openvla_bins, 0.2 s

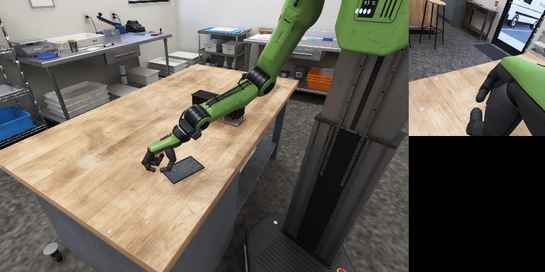R -153 120 740, -15 96 24, -98 -12 -14, 4, tips 17 33 106, 18 60 108, 6 44 74, -10 40 66. Base. Camera 606, 0 -84 -54

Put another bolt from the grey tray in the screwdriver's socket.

127 122 138 128 131 130 10 128 128 128 128 128 128 128 128 128 128 128 128 128 128 128
